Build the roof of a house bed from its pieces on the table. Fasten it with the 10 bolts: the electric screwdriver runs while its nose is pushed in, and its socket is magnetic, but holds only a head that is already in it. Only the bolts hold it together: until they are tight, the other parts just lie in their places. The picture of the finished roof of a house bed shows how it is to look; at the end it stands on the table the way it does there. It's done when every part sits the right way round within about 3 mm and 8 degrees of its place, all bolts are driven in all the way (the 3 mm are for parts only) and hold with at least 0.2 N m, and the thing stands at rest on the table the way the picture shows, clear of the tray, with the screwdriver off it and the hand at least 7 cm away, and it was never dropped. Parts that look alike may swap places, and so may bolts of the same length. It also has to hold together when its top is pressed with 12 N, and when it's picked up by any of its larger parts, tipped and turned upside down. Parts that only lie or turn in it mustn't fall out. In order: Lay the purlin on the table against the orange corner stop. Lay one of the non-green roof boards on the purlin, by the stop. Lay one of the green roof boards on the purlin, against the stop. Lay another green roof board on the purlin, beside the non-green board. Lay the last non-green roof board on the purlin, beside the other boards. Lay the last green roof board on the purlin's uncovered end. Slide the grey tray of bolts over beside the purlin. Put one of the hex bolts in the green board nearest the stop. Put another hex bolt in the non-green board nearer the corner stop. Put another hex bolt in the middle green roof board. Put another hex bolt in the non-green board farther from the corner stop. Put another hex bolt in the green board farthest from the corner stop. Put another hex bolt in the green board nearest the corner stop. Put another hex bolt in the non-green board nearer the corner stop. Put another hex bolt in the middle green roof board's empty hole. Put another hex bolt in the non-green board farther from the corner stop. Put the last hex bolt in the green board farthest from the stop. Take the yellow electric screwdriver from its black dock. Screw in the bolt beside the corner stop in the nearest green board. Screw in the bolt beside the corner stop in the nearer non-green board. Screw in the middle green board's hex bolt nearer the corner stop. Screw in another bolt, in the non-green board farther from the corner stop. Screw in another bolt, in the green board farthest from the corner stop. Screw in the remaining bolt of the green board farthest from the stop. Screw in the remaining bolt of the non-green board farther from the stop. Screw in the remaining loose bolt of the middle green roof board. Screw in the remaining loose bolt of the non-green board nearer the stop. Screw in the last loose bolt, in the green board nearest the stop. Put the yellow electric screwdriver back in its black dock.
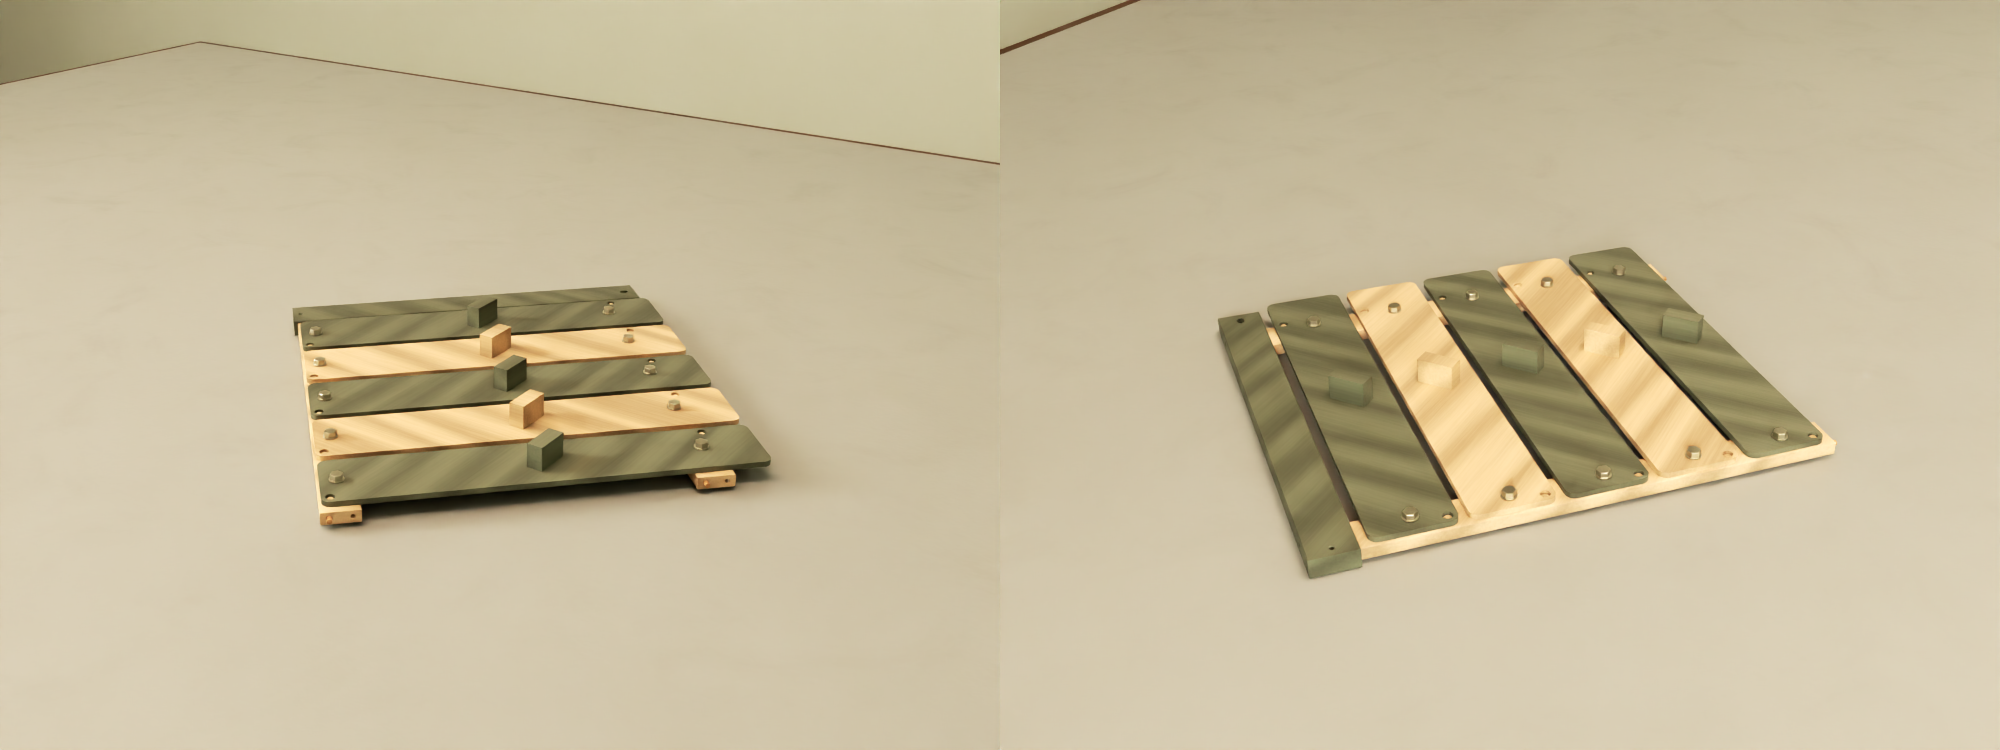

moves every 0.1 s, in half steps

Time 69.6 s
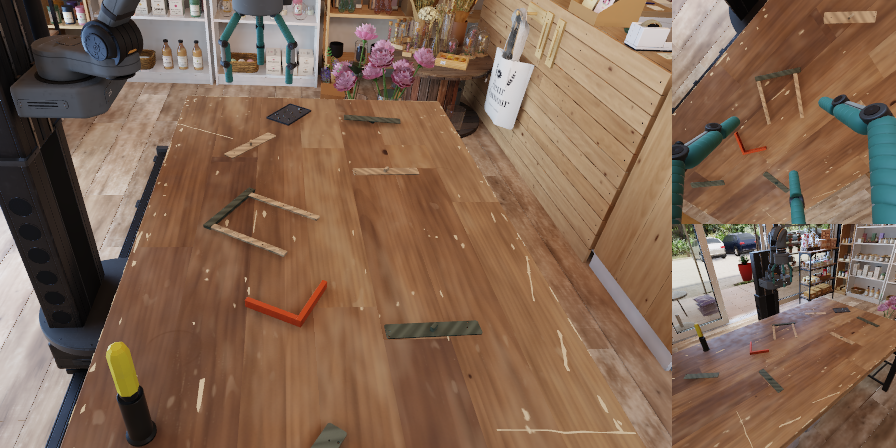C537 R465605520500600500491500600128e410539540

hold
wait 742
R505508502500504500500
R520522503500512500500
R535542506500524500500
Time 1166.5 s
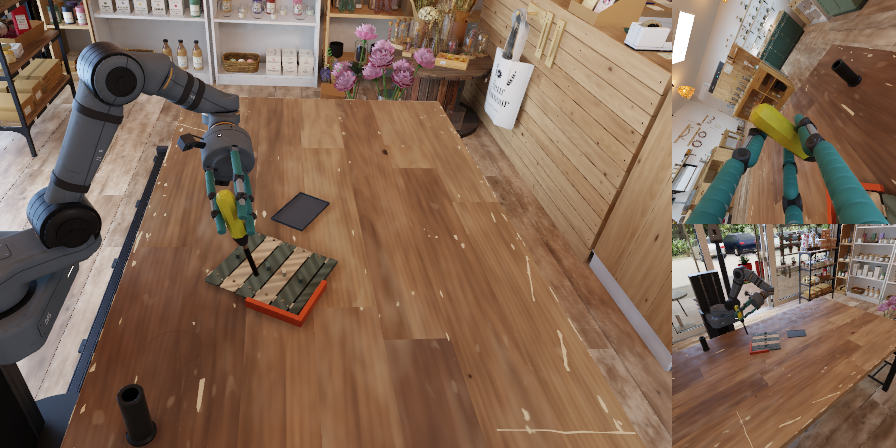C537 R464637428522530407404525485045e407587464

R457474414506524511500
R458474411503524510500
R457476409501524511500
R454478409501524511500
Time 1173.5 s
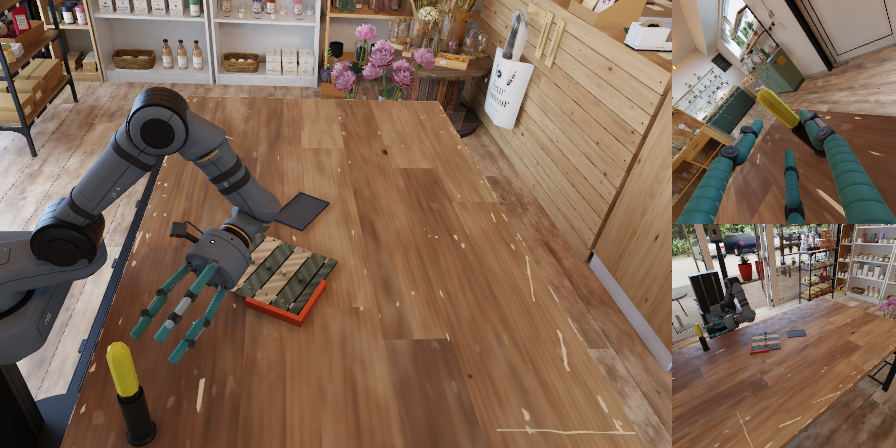C537 R441660382459525412409500542066e434596441

hold
hold
hold
hold
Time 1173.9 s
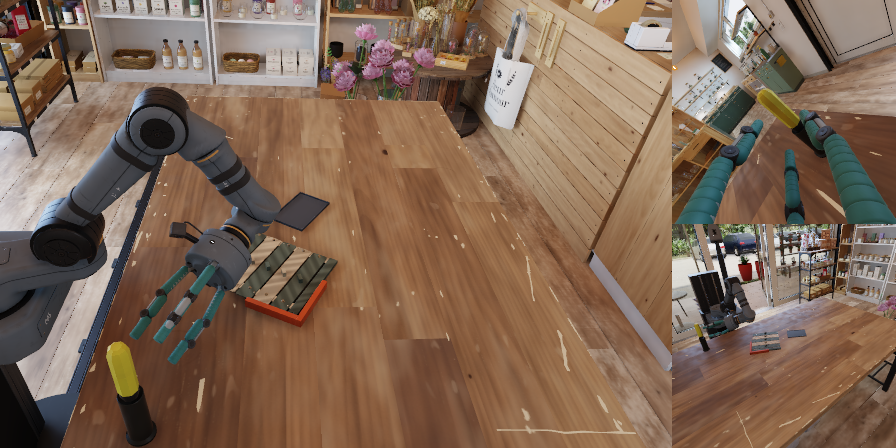C537 R441660382459525412409500542066e434596441

hold
hold
hold
hold
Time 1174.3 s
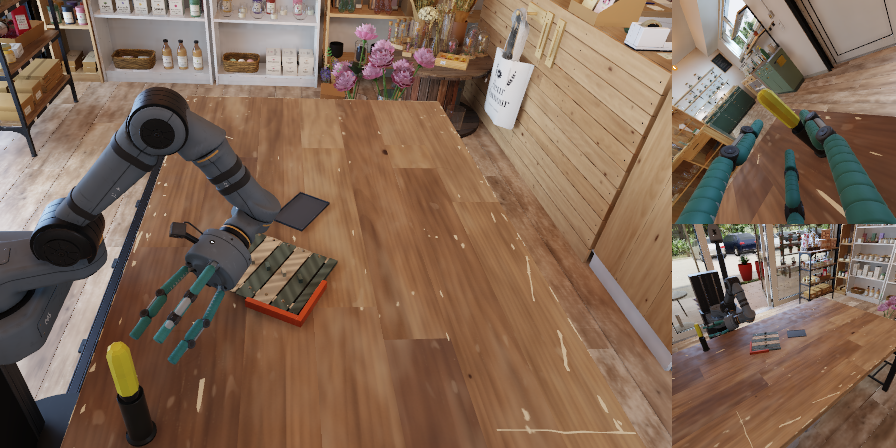C537 R441660382459525412409500542066e434596441

done
